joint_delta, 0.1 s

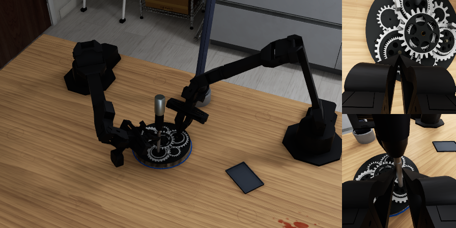R joints 40 49 54 55 95 68, 348 -15 99, -69 48 -54, 55 83 3, 11. L joints 76 22 99 -26 47 -90, 241 24 43, 37 -16 -91, -5 -99 15, 0. Camera 1323 502 1231, -66 -31 -68, -41 91 -1

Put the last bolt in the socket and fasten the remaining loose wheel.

R500500495500505508489 L500500500500500500501
